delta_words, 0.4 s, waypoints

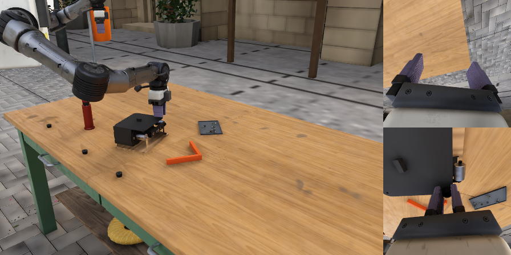R -138 487 1311, 0 100 0, 29 0 96, 19. L -505 231 1954, 0 100 0, -22 0 97, 94. Base. Camera 1363, -1 39 92, 100 2 0

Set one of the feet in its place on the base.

R down 3 close 19 B500500500
